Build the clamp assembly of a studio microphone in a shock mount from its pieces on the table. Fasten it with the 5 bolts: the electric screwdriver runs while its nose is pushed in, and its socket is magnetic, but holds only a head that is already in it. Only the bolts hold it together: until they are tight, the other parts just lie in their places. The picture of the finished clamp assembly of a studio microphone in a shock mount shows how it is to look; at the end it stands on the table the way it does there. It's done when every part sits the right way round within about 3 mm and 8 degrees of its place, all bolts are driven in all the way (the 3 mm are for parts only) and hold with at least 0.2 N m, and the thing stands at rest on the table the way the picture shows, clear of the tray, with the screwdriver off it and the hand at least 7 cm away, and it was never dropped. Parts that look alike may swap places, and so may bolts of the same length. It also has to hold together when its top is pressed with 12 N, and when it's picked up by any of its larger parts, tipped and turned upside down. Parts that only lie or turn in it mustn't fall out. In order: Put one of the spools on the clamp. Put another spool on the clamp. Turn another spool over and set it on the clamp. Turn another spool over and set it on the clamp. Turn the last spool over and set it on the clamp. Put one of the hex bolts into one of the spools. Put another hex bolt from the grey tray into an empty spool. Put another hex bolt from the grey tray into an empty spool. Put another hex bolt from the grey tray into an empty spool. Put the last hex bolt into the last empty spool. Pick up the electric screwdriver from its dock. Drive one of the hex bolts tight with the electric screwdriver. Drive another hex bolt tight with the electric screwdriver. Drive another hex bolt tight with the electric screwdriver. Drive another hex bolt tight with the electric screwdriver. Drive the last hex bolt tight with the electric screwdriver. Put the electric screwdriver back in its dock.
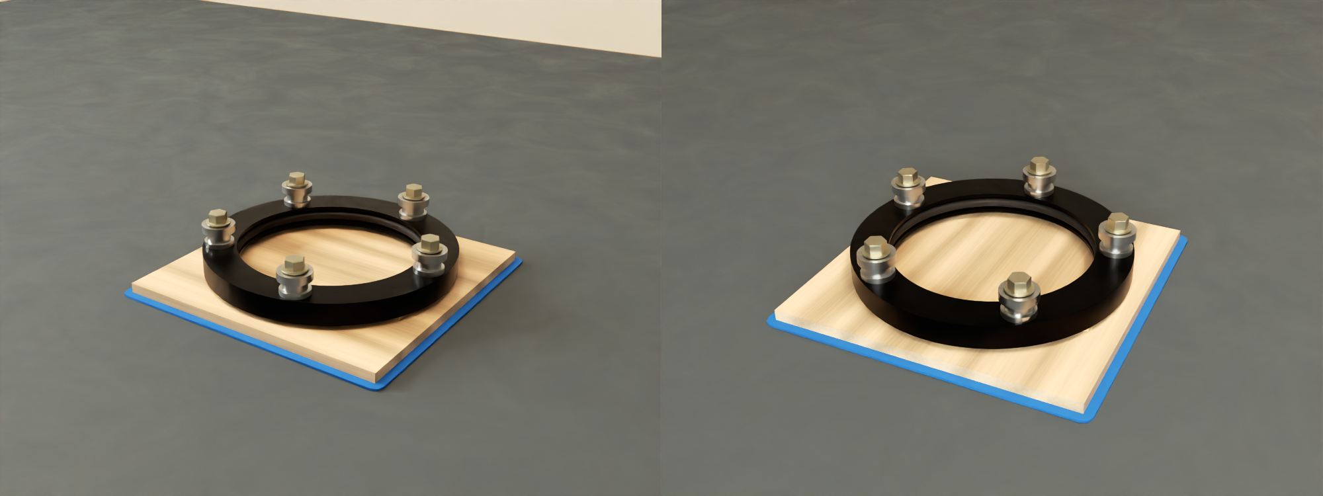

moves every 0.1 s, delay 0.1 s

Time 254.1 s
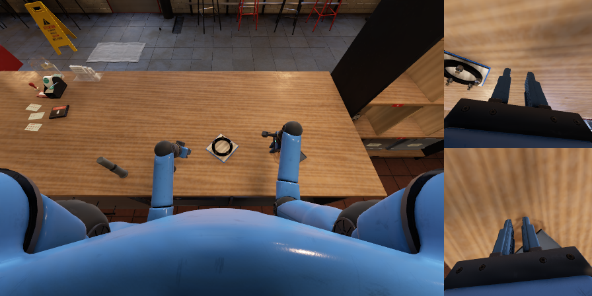C562 R574697350494599510519491598019e562649268 L455696347516589543406500535029e449652243 E500562

R528500502495527499500
R529500502495527499500
R530500501495527498500
R531499501495527498500
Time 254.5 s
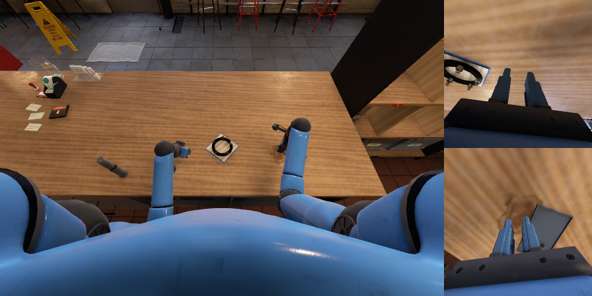C562 R587697351498600503557499582019e566647274 L455696347516589543406500535029e449652243 E500562

R532500501495527498500
R533502501496527497500
R534506501496526497500
R533509501496524497500
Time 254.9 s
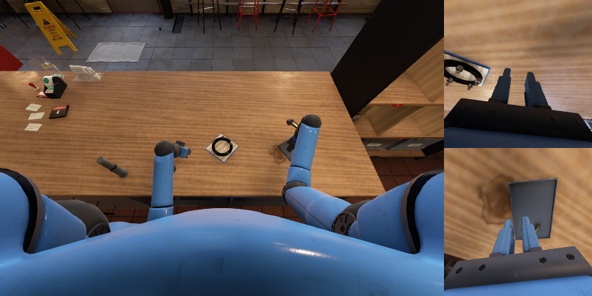C562 R602698351501600496585501552019e572644280 L455696347516589543406500535029e449652243 E500562

R525512501497519497500
R516515501498514498500
R509515500499509499500
R503512500500503499500
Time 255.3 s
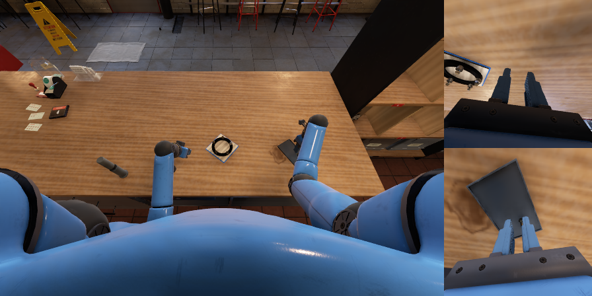C562 R611704351502600491596501527019e576641285 L455696347516589543406500535029e449652243 E500562

R500507499
hold
R499500500
hold
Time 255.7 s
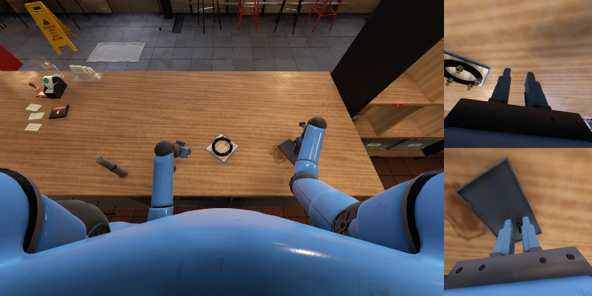C562 R612707351502600491596500526019e576641285 L455696347516589543406500535029e449652243 E500562

R500500500
hold
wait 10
R500501500
R500503500
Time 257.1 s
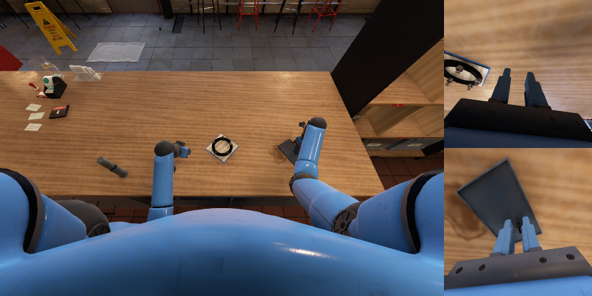C562 R612707351502600491596500527019e576641285 L455696347516589543406500535029e449652243 E500562

R500505500
R500505499
R500504500
R500505500
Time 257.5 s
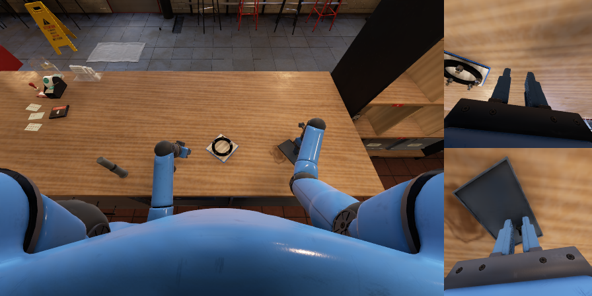C562 R612709351502600491596500526019e576641285 L455696347516589543406500535029e449652243 E500562

R500504500
R500503500
hold
R500501500
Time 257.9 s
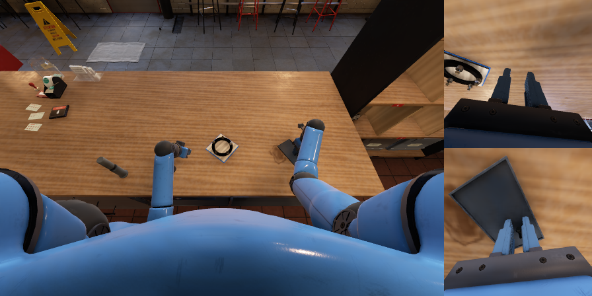C562 R612711352502600492596500526019e576640285 L455696347516589543406500535029e449652243 E500562

R500501500500500500481
hold
hold
hold
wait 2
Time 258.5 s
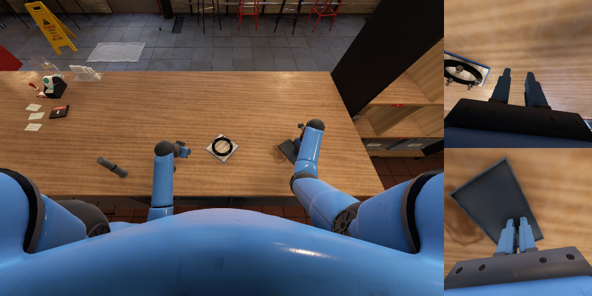C562 R612711352502600492596500526011e576640285 L455696347516589543406500535029e449652243 E500562

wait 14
R499498499
R499491499501499501500
R496481500503497503500
R489471501505496505500
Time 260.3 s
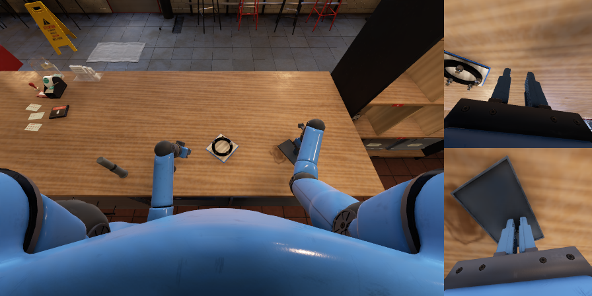C562 R611708351501600493596501528011e576641283 L455696347516589543406500535029e449652243 E500562

R478469502508494508500
R464475502510492511500
R453482502512490512500
R449489501513489513500
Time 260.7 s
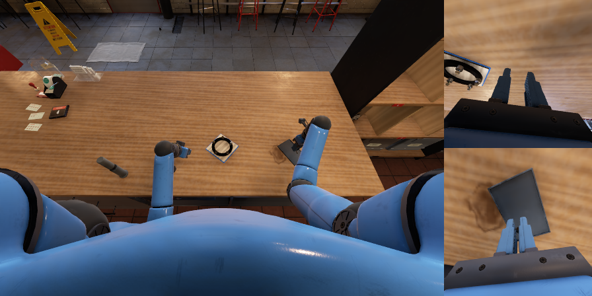C562 R602697352491600503593507536011e573644278 L455696347516589543406500535029e449652243 E500562

R448493500514488515500
R448495500515487516500
R449495500515487516500
R450495499515488516500
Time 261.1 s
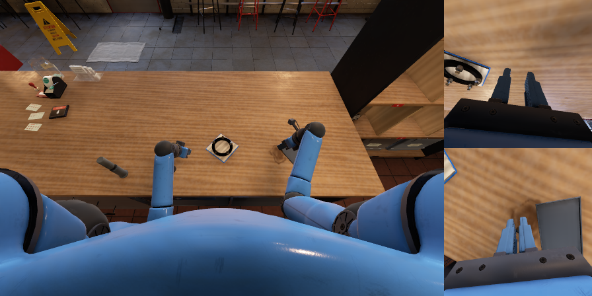C562 R577693352466591522580516557011e566650265 L455696347516589543406500535029e449652243 E500562

R451496499516487517500
R451496498516487517500
R451496498516487517500
R451496498516487516500
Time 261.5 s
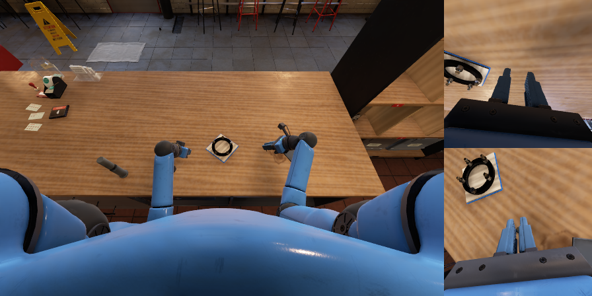C562 R555691352441574532563518575011e562651258 L455696347516589543406500535029e449652243 E500562

R451496498516487516500
R451497498515488516500
R451498498515488516500
R451498498514489515500
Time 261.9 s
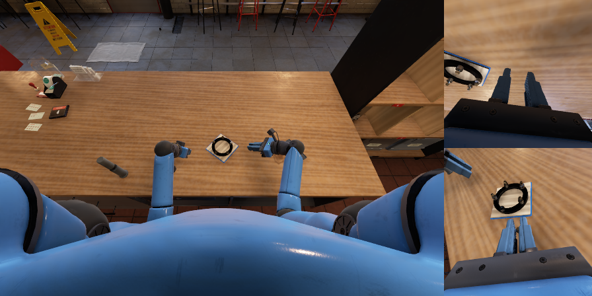C562 R534689351420550533544511589011e560652255 L455696347516589543406500535029e449652243 E500562

R454499499512490513500
R459503500510492510500
R467507500508494508500
R476511499506496506500
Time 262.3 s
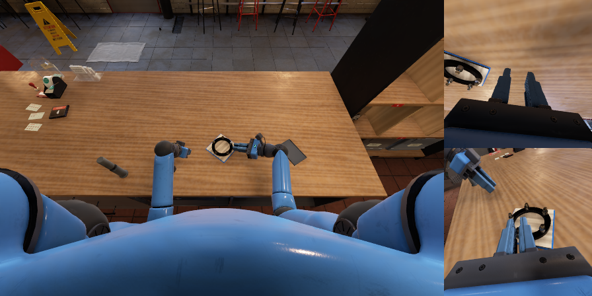C562 R515690350408529528529502596011e559651259 L455696347516589543406500535029e449652243 E500562

R485512500503497503500
R493511500501499501500
R498508500
R500504499
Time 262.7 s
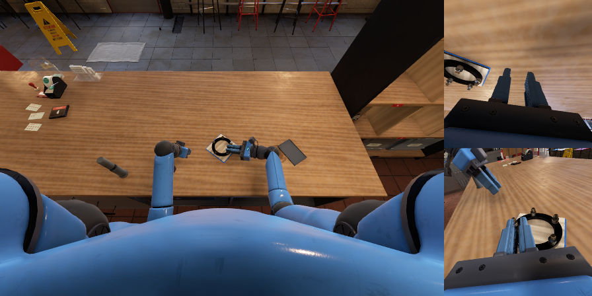C562 R509695350406524526526498596011e558651262 L455696347516589543406500535029e449652243 E500562

hold
hold
hold
hold
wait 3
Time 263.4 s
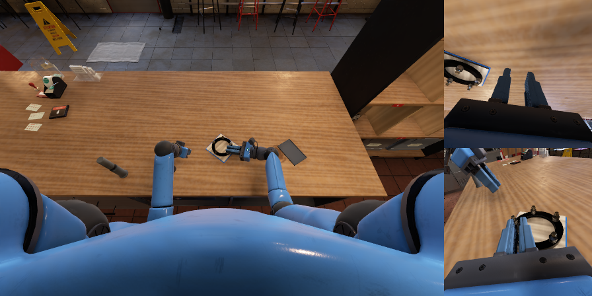C562 R509695350407524526526499596011e558651262 L455696347516589543406500535029e449652243 E500562

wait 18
R500501500
R500503500
hold
R500501500
R500501500
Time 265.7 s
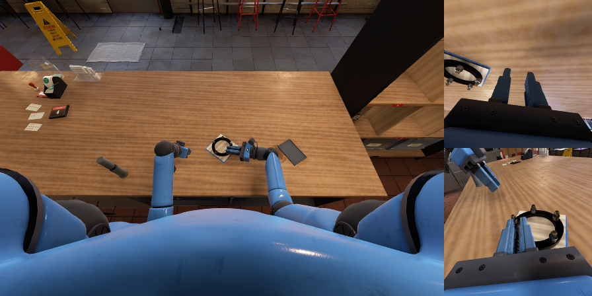C562 R509696350406524526526499596011e558651262 L455696347516589543406500535029e449652243 E500562

R500501500
R500501500
R500501500
R500501500
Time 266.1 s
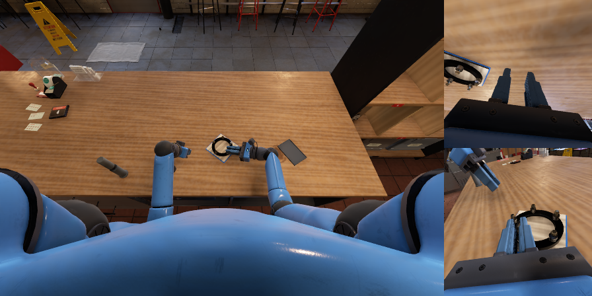C562 R509697350406524526526499596011e558651262 L455696347516589543406500535029e449652243 E500562

hold
hold
R500500500
R500501500
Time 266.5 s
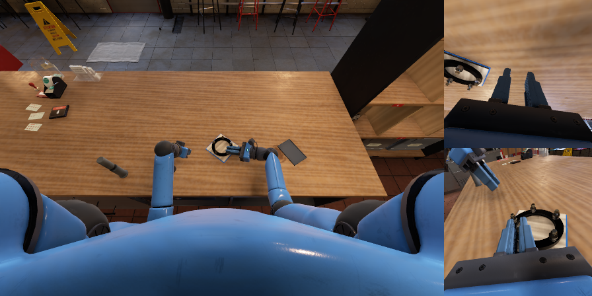C562 R509697350407524526526499596011e558651263 L455696347516589543406500535029e449652243 E500562

hold
hold
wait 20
R500502500
R500504500
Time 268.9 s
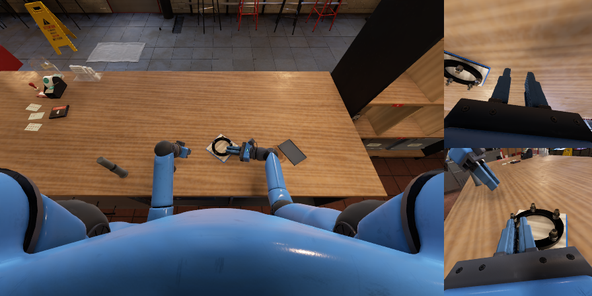C562 R509698350407524526526499596011e558650263 L455696347516589543406500535029e449652243 E500562

R500504499
R500503499
R500503500
R500503500
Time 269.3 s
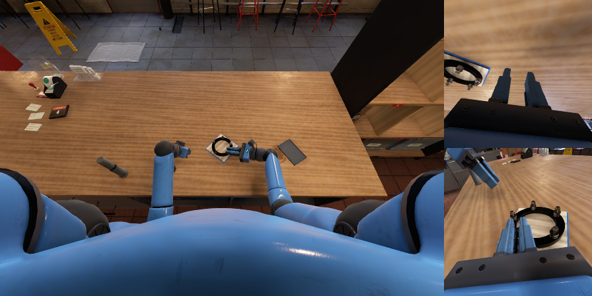C562 R509699350406524526526499596011e558650264 L455696347516589543406500535029e449652243 E500562

R500502500
R500502500
hold
hold
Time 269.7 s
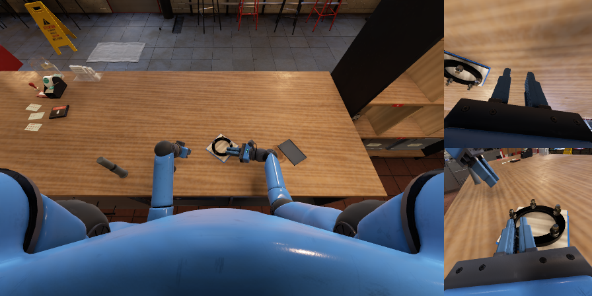C562 R509700350407524526526499596011e558650264 L455696347516589543406500535029e449652243 E500562

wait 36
R500500500500500500514
R500500500500500500508
hold
hold
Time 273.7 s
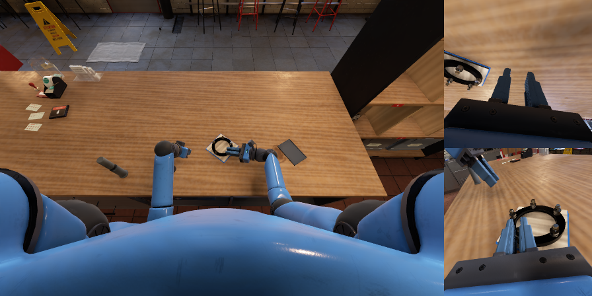C562 R509700350407524526526499596024e558650264 L455696347516589543406500535029e449652243 E500562

L500499500500500500530
R501497499 L499494500500499500500
R502494499 L497487499500497500500
R504490500499501498500 L486480494501494500500
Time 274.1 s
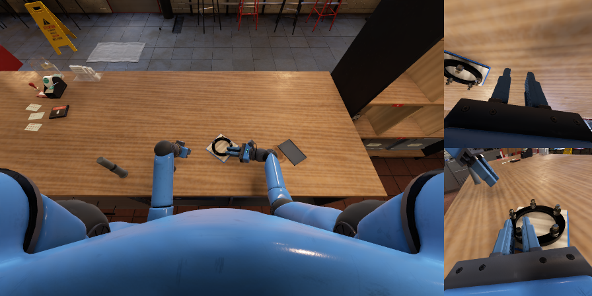C562 R510700350407524526526499596019e559650263 L455694347516589543406500533029e449652243 E500562

R506486502498502495500 L472477488501490501500
R507487508497504492500 L462479484500485501500
R507491515496505490481 L455482481500482500500
R506502516496505490500 L452485479501480500500
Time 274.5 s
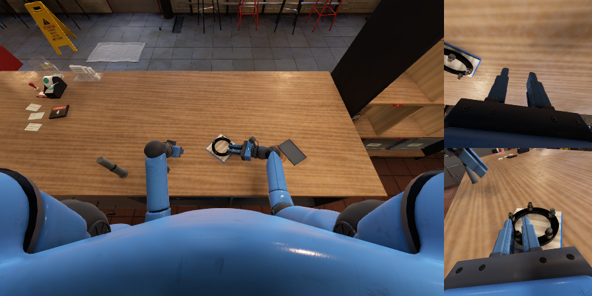C562 R512694353410534529531499595019e558651260 L442685342507589546401500516050e450652238 E500562

R504513513497505491500 L451486479501478501500
R501517507498503494500 L451486480501477501500
R500516502499502496500 L451485480501477501500
R500512500 L451486479501476501500
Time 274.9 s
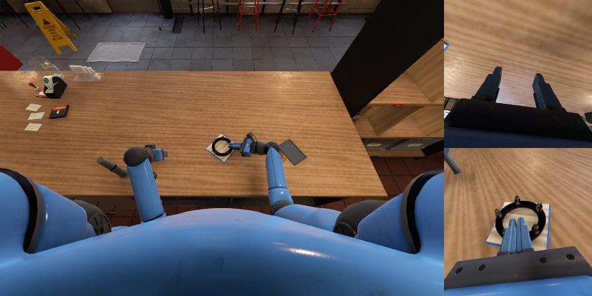C562 R514700357416545532536500593000e558651262 L420678333492588547401500484059e453652235 E500562

R500507499 L452487479501476500500
R500503500 L451488479500477500500
L451487480500478501500
L451487481500479501500
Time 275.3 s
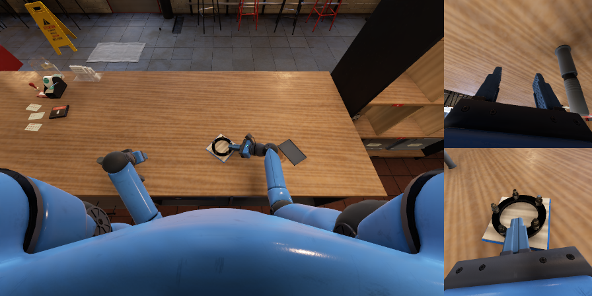C562 R514703357417546533536500593000e558651263 L399672324476587543413500451059e454652238 E500562

L453487482501481501500
L460489484501485501500
L469491486500489501500
L477493490500493501500
